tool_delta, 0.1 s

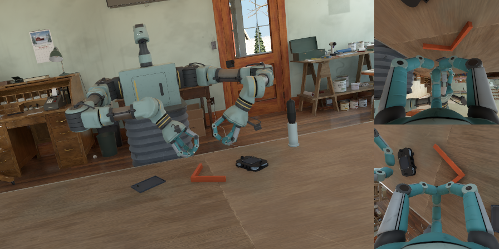R -34 389 1090, 57 81 -10, -81 58 10, 0, tips 0 -8 132, 7 4 132, -6 4 132. L 77 364 1103, -58 81 7, 30 29 -91, 12, tips 0 14 133, 12 -7 133, -12 -7 132. Base. Camera 1247, -4 24 97, 99 15 0

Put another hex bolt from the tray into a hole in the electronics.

R488469510511503451501t500503499i496498497m503498498 L500500500500500500499t500500500i499501499m500500500 B500500500
